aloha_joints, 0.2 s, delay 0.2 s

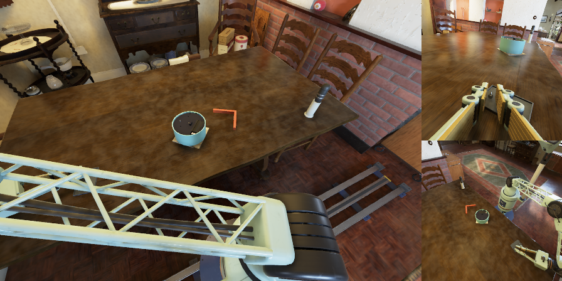R joints -62 68 70 -41 101 -28, 567 555 34, 26 -90 -35, -96 -28 0, 19. Torso joints 7. Base. Camera 49 180 670, 56 -25 -79, -41 -91 0
[-1.090, 1.193, 1.216, -0.718, 1.756, -0.492, 0.11, 0.007, 0.000, 0.000, 0.000]

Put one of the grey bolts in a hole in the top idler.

[-1.087, 1.193, 1.227, -0.719, 1.746, -0.486, 0.11, 0.007, 0.000, 0.000, 0.000]
